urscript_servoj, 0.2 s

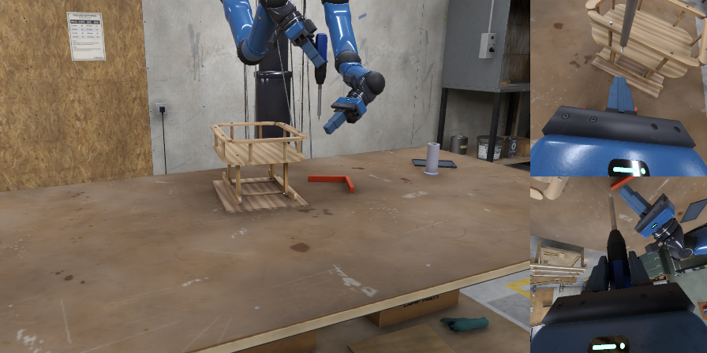R joints -1 48 76 32 -98 -45, 733 -89 382, 33 53 -78, -84 54 1, 36. L joints -9 38 49 53 -63 104, 712 -46 186, 30 -77 -57, -94 -35 -2, 0. Torso joints 724. Base. Camera 1982 -561 406, -94 23 -26, 24 97 0
servoj([-0.0152, 0.8325, 1.3244, 0.5608, -1.7172, -0.7786]) # right
rq_move(156) # right
servoj([-0.1585, 0.6683, 0.8525, 0.9225, -1.0970, 1.8233]) # left
rq_move(255) # left
set_torso([0.724])
set_base([0.000, 0.000, 0.0000])

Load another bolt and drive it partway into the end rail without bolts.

servoj([0.0002, 0.8898, 1.2528, 0.4858, -1.6530, -0.6733]) # right
rq_move(254) # right
servoj([-0.1037, 0.6379, 0.8853, 0.8985, -1.1188, 1.6700]) # left
rq_move(254) # left
set_base([0.000, 0.000, -0.0001])
